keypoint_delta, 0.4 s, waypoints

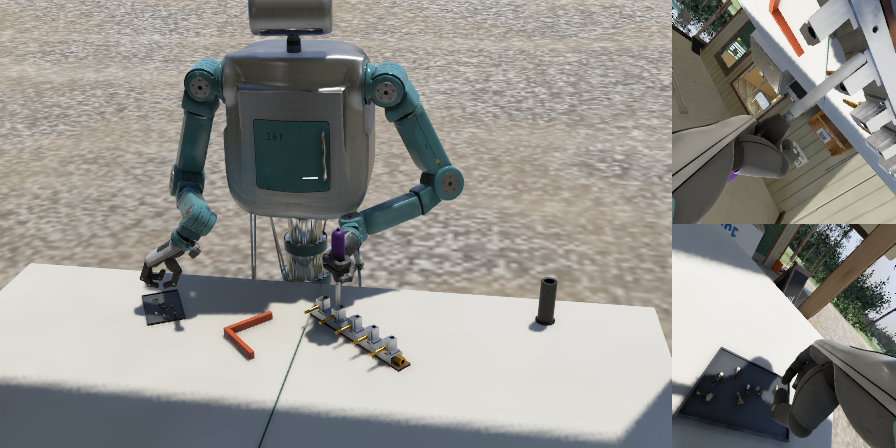R -473 1035 1790, -5 100 0, -100 -5 1, 2, tips 18 35 106, 18 60 108, 6 44 74. L 19 913 1627, 45 4 -89, 89 10 45, 0, tips 35 -64 103, 20 -37 68, 5 -37 67. Base. Camera 1841, -1 43 90, 100 2 0

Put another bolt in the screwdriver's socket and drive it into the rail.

R500520495495499500504500500t500500500i500500501m500500500 L501499500499496501499496501t499499498i501492489m500490491 B499500500
